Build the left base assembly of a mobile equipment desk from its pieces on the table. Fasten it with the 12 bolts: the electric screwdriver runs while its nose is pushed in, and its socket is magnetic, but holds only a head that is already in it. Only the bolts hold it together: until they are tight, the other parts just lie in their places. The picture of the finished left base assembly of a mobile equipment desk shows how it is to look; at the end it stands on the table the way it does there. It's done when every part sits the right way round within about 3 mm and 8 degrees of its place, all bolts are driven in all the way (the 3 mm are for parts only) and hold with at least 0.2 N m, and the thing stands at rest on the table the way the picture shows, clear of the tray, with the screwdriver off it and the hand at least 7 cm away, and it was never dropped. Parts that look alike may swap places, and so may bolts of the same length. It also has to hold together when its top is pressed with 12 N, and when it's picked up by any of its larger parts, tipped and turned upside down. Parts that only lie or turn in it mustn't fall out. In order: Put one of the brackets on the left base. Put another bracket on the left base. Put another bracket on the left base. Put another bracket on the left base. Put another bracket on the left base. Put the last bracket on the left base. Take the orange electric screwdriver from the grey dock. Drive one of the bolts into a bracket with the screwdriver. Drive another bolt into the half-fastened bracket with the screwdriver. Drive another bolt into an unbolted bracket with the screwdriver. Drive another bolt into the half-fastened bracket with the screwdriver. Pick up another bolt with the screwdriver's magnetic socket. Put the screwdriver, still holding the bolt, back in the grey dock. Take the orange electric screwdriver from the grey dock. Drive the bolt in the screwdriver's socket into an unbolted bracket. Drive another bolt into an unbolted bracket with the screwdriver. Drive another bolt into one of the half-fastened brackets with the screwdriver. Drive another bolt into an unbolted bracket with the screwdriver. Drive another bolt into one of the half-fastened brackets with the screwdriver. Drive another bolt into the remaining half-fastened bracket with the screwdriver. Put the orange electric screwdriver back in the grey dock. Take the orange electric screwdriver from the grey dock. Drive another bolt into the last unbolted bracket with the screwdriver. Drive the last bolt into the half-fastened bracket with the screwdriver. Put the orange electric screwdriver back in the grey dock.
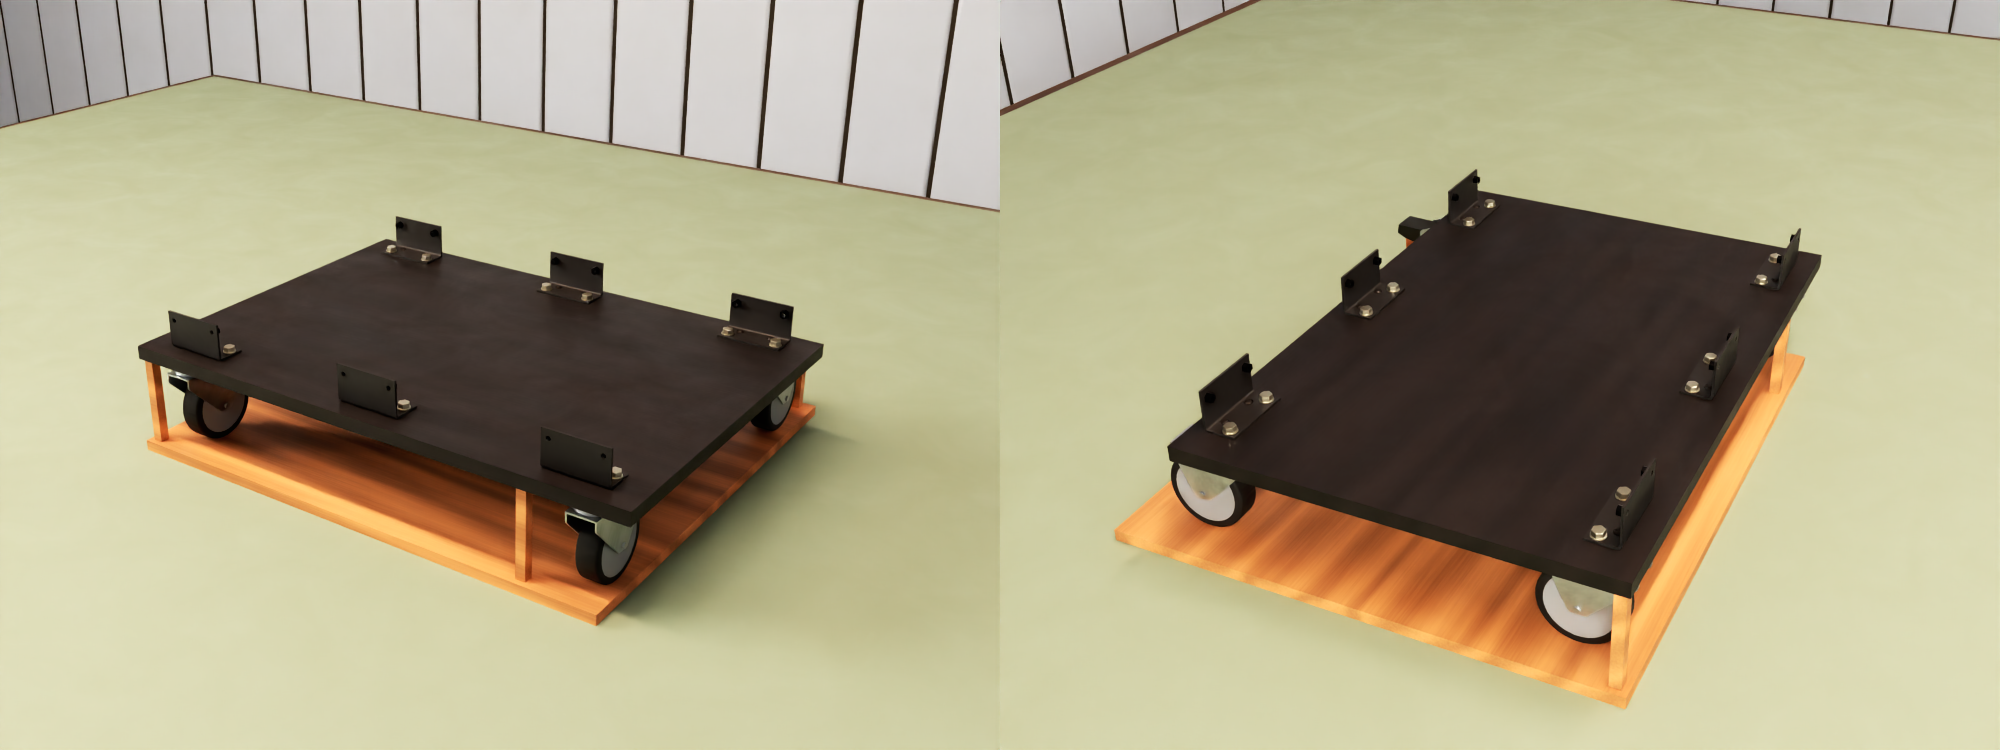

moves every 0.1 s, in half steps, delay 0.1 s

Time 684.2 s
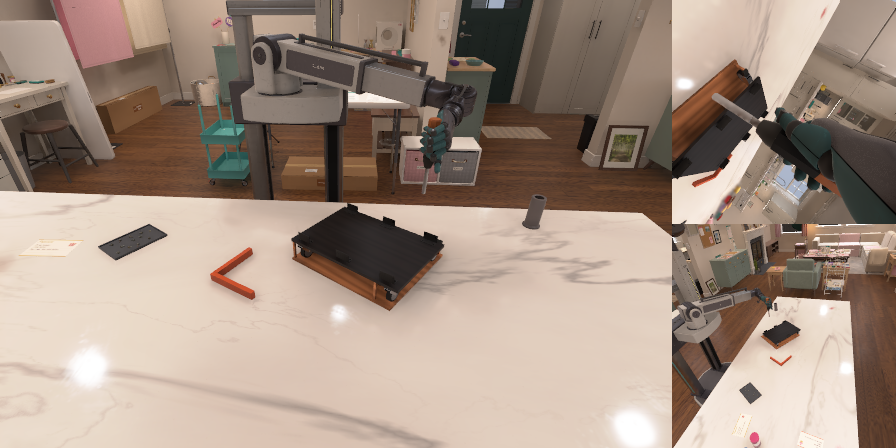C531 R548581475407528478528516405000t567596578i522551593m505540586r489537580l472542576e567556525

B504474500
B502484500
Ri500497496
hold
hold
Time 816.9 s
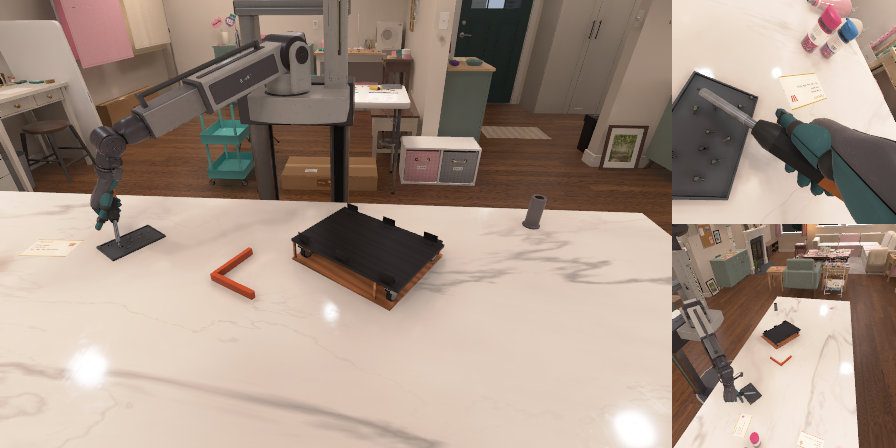C531 R343635484529592525416537461000t565596579i521540585m505533579r489531575l472538572e367571502

R526450488509488504500
R534430478517480511500
R542422470520476514500
R549424464520474514500
R561426461520472516500
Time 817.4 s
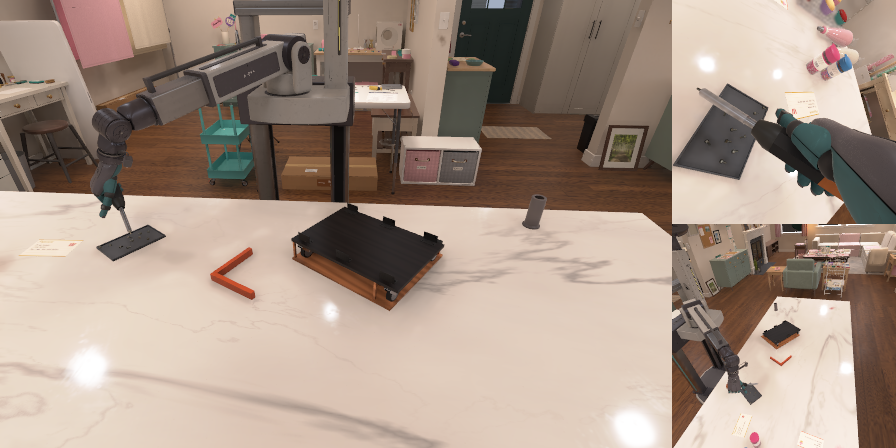C531 R351619480517590540419536453000t565596579i521540585m505533579r489531575l472538572e377560496

R569430460520472516500
R577434460518474516500
R586440462516474517500
R588448464516476517500
R592454463514476517500
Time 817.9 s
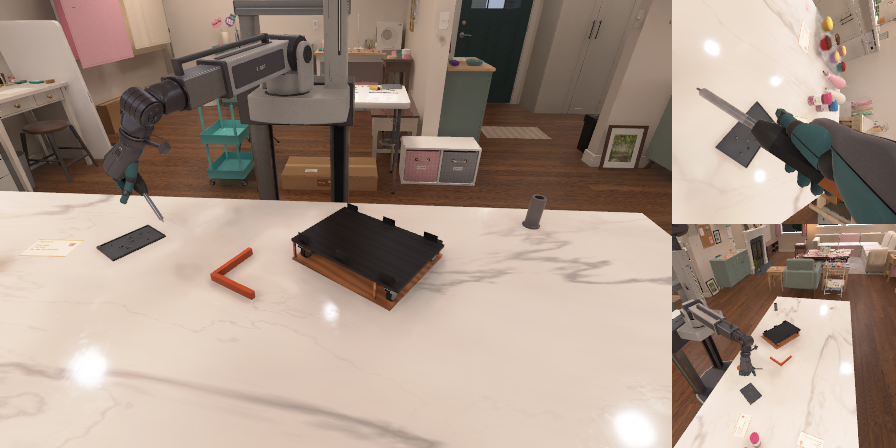C531 R371601470490582556427532439000t565596579i521540585m505533579r489531575l472538572e402547484

R596460462512476518500
R599464465512478518500
R604468462512478518500
R603472458510478516500
R604476462508478517500
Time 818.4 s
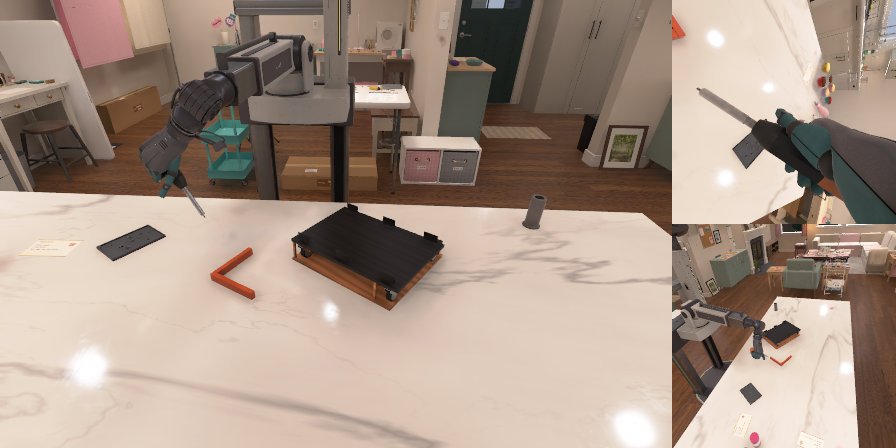C531 R397590460463571560436527428000t565596579i521540585m505533579r489531575l472538572e432543476

R604478468508478519500
R604480468506480519500
R605482468506480519500
R606488470506478519500
R604494472504478519500
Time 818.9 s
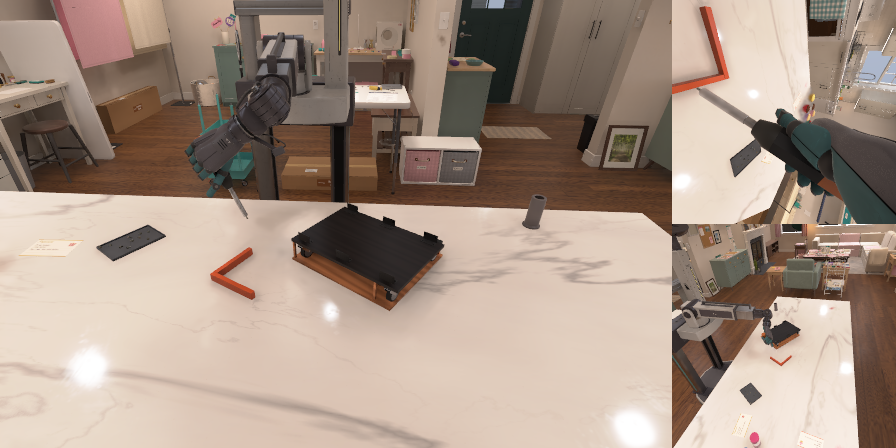C531 R426584451438557554448521417000t565596579i521540585m505532579r489531575l472538572e464544472

R602494473502476520500
R602494473502476520500
R601498475503476522500
R599502475501474524500
R590506482499472525500
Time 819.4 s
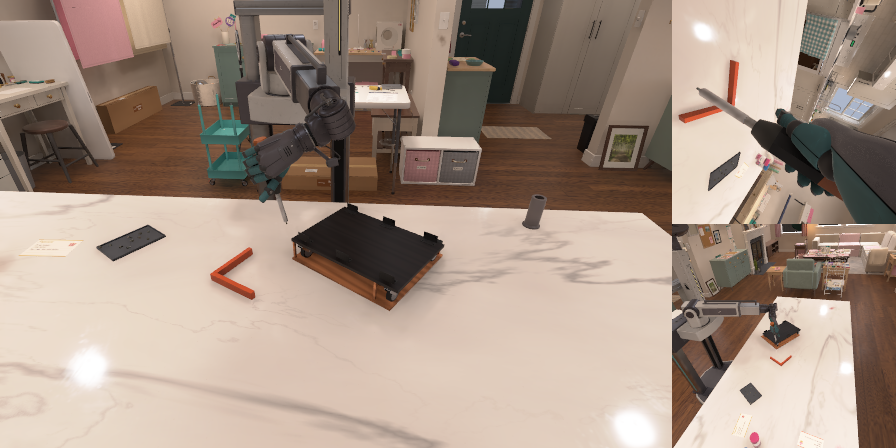C531 R454582443417540538464514408000t565596579i521540585m505532579r489531575l472538572e493551473

R581510486499474523500
R561512490498482517500
R541514493498488509500
R521512495498494502500
R510508498
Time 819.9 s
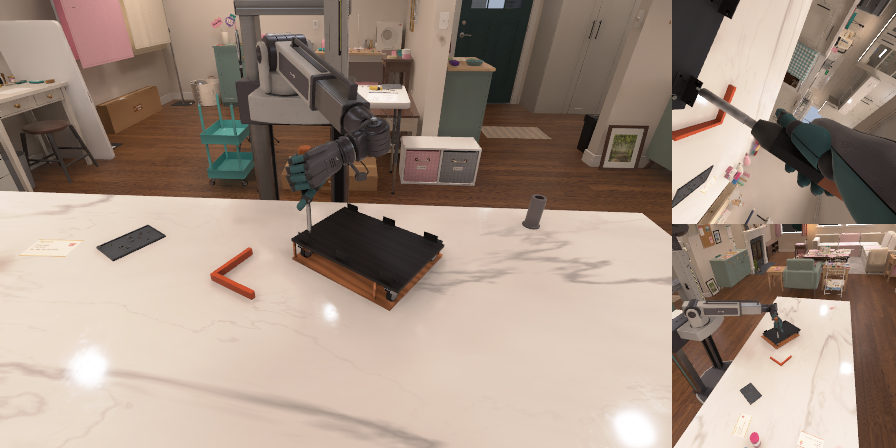C531 R472585439406525522479508402000t565596579i521540585m505532579r489531574l472538572e512561478

hold
R498500498
R498500498502500498500
hold
hold
hold
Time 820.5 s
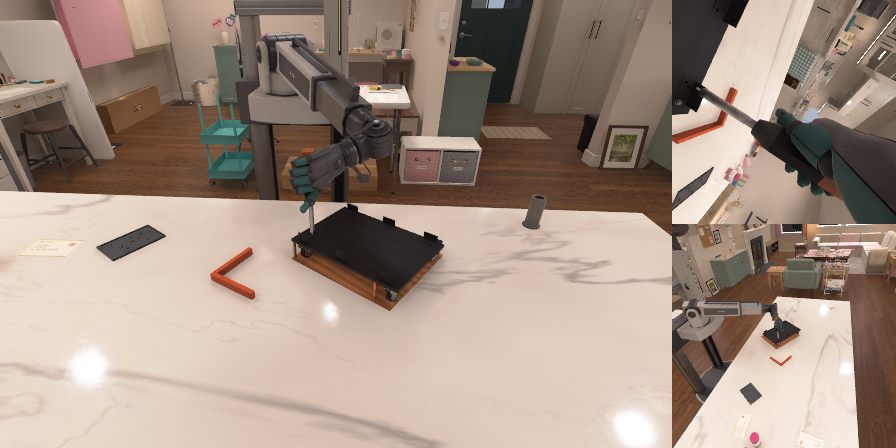C531 R473586439406525522480508402000t565596579i521540585m505532579r489531574l472538572e513563477

hold
hold
hold
hold
hold
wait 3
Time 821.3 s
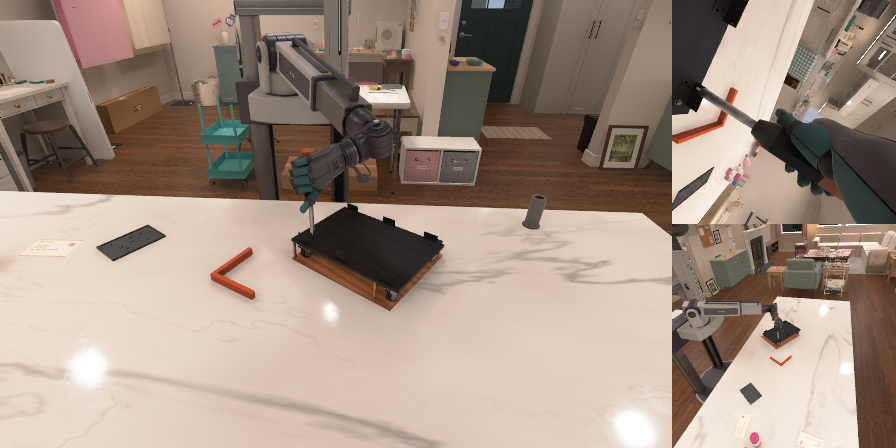C531 R473586439406525522480508402000t565596579i521540585m505532579r489531574l472538572e513562477

hold
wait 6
R496500499
R491504498
R491506498
R494508499
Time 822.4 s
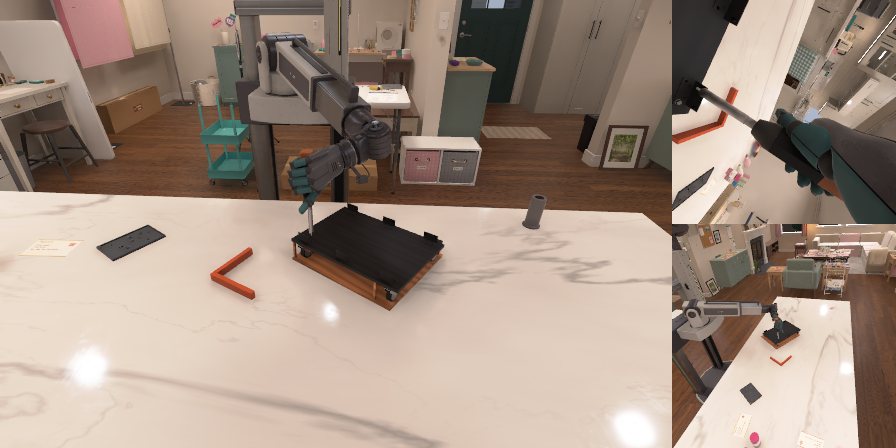C531 R472587439406525522480508402000t565596579i521540585m505532579r489531574l472538572e513563477

R498508498
R500508498
R498508498
R498510498500500498500
R498510500
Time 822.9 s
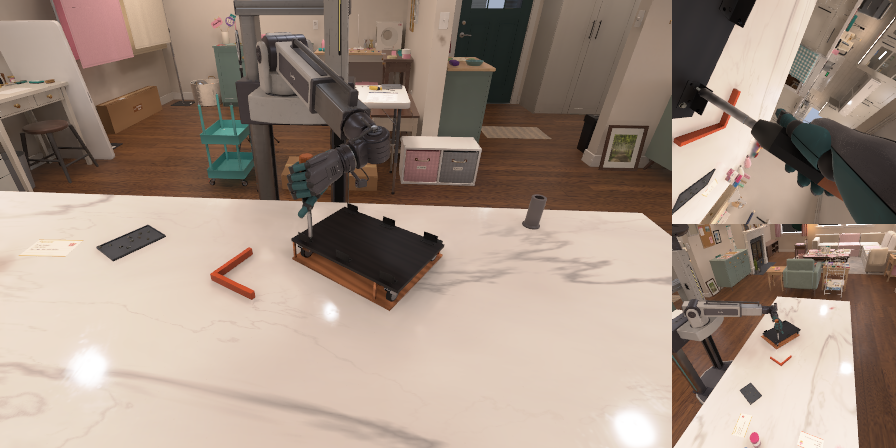C531 R471589439406525522480508402000t565596579i521540585m505532579r489531574l472538572e512565477

R498508502
R500506502
R504502501
R500500500
R493500497
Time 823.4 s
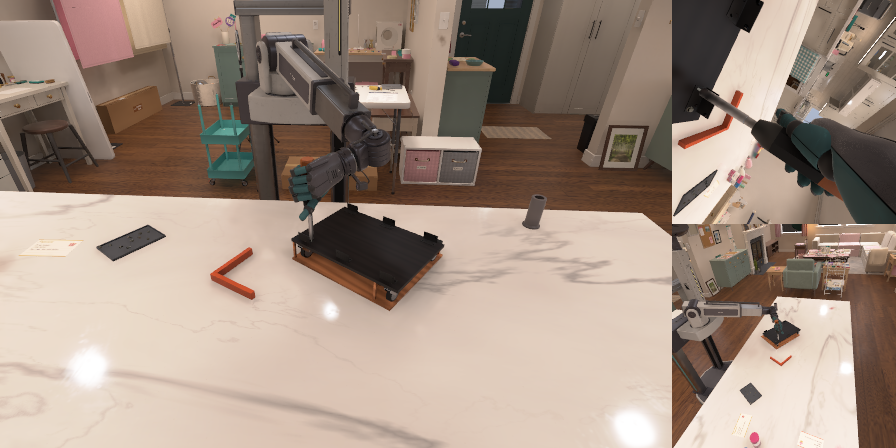C531 R472591439406525522480508402000t565596579i521540585m505532579r489531574l472538572e513567477

R490500494
R492500494
R499500494
R503500497
R504500501
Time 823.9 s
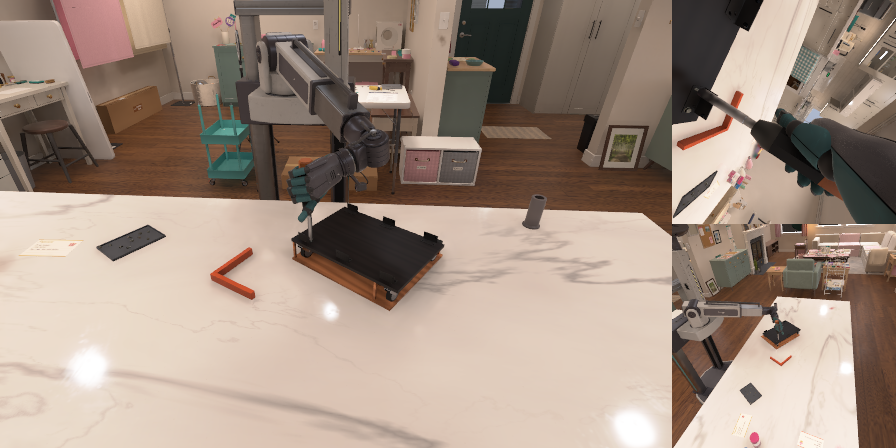C531 R471592438406526522480509402000t566596579i521540585m505532579r489531574l472538572e512567477

R501500506
R498498509
R495498505
R491498498
R490500494
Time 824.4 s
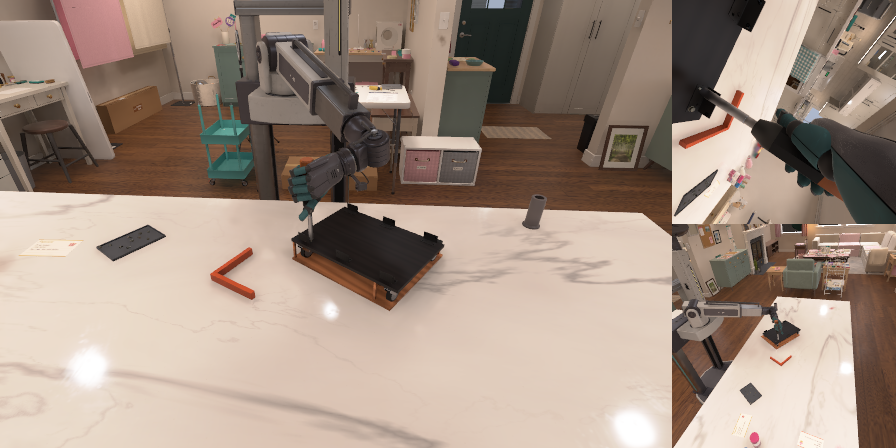C531 R471592440406526522479508402000t565596579i521540585m505532579r489531574l472538572e512567478

R494498491
R498498490
R501498496
R503500503
R502500508
